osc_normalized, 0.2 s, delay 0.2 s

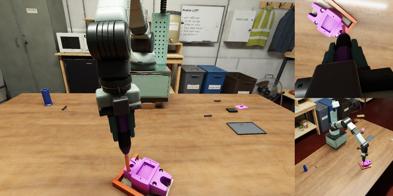R 564 -95 948, 0 7 -100, 27 -96 -7, 32. Camera 877 -56 1187, -91 6 -41, 5 100 3

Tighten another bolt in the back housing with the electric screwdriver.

[0.018, -0.030, 0.007, 0.000, 0.000, 0.000, 1.00]
